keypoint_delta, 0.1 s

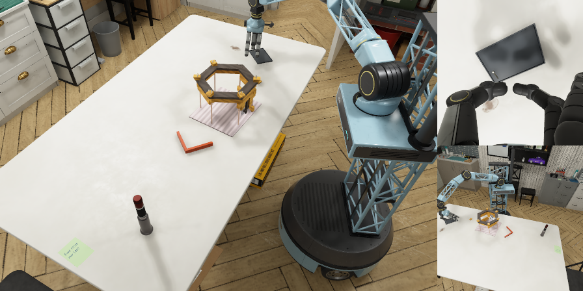R 210 1091 1818, -1 100 -4, -16 -4 -99, 9, tips 0 -17 158, 30 125 157, 0 15 161, -30 124 157. Base. Camera 1154, 0 73 68, 100 0 0

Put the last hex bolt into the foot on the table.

R499504522496500503509501502t500499500i500500500m500499500 B500500500
